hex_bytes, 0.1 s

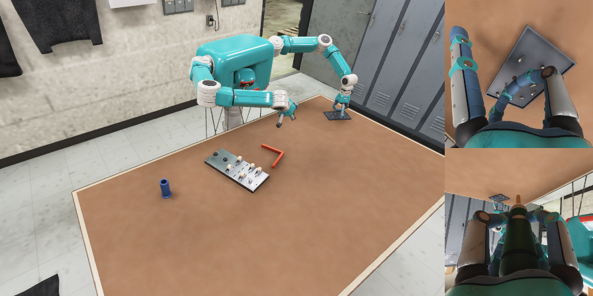R 328 651 1042, 45 65 62, -39 -48 79, 27, tips 0 -22 122, 22 0 122, 0 19 123, -19 0 122. L 760 869 1403, 0 100 0, 99 0 -13, 0, tips 0 5 110, 86 0 117, 0 -6 110, -79 0 120. Base. Camera 895, 0 65 76, 100 0 0

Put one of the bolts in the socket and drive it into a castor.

7FC8027FC800800800E5F8008008008008008008008008008008008008018017F5800800800FFF800800800800800800800800800800800800800800800
